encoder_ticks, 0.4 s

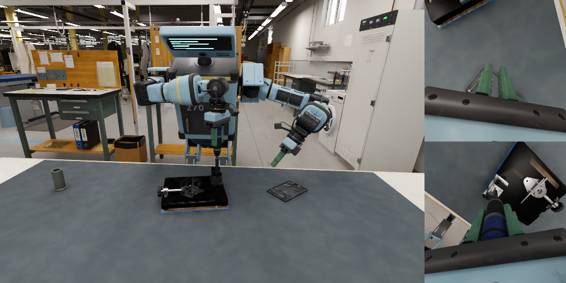R joints 116 -3 -82 77 88 -97 20, 481 87 968, 0 0 -100, 86 -50 0, 31. L joints 67 73 -48 107 -76 70 -93, 445 324 867, 4 -54 -84, -89 36 -28, 12. Torso joints 407. Base. Camera 1337 122 1271, -94 -6 -33, -7 100 1
3367,2019,1110,2923,3045,941,2270,31,2811,2877,1497,3270,1188,2847,995,12,407,0,0,2048

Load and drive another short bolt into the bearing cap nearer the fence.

3358,2018,1106,2924,3038,947,2271,0,2866,2847,1447,3197,942,2990,836,12,407,0,0,2048
